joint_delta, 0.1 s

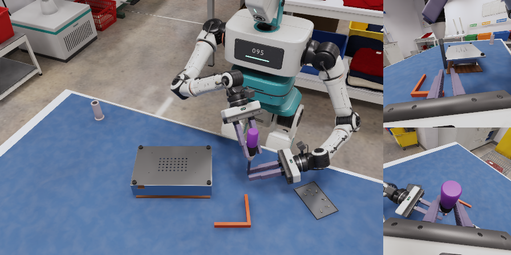R joints 68 3 -55 96 46 -83 24, 531 141 251, 46 53 -71, 76 -66 0, 36. L joints 2 31 -5 105 96 -49 117, 515 141 108, 56 -81 -20, -82 -57 0, 20. Torso joints 316. Base. Camera 1268 360 1111, -61 -38 -70, -49 87 -5

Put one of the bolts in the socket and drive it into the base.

R512506513506515486497464 L475513529507533480463500 B500500500
